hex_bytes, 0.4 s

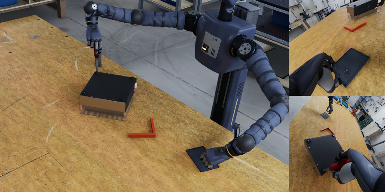R -199 889 1778, -3 99 10, 30 10 -95, 22, tips 15 30 123, 23 67 125, 6 68 125, -10 42 56, -22 42 51. L 365 1123 1194, 0 96 28, 100 0 0, 3, tips 18 -34 106, 18 -60 108, 6 -43 74, -10 -40 66, -21 -39 59. Base. Camera 1152, 4 55 84, 100 -6 0

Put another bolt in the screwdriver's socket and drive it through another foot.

80C80781D800800800EC8800800800800800800800800800800800800800800800800800800800800800F8E800800800800800800800800800800800800800800800800800800
